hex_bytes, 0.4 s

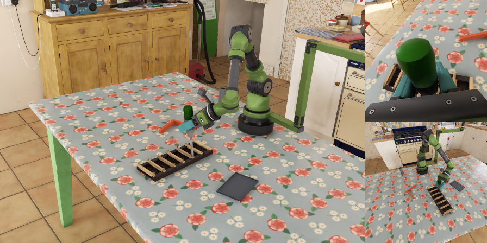R 20 668 1350, -76 58 31, 42 7 90, 42. Camera 814, 1 43 90, 100 -2 0

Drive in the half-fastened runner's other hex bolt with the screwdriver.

85A89495C884527904A73
